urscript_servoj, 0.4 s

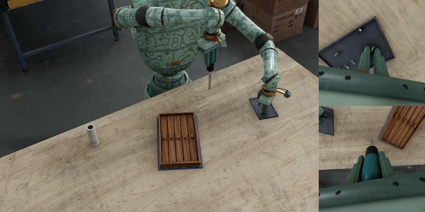R joints 132 -8 -103 52 -96 118 -5, 530 59 359, 0 1 -100, 40 -92 -1, 31. L joints 60 41 -47 77 96 -115 -74, 568 335 15, -1 -1 -100, 70 -72 0, 10. Torso joints 254. Base. Camera 1769 -416 1374, -71 14 -69, 24 97 -5
servoj([2.2990, -0.1359, -1.7961, 0.9057, -1.6684, 2.0546, -0.0870]) # right
rq_move(183) # right
servoj([1.0407, 0.7085, -0.8239, 1.3456, 1.6700, -2.0158, -1.2916]) # left
rq_move(232) # left
set_torso([0.254])
set_base([0.000, 0.000, 0.0000])

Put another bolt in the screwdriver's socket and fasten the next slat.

servoj([2.3005, -0.1378, -1.7970, 0.9014, -1.6682, 2.0577, -0.0907]) # right
rq_move(255) # right
servoj([1.0348, 0.7112, -0.8198, 1.3469, 1.6690, -2.0068, -1.2997]) # left
rq_move(250) # left
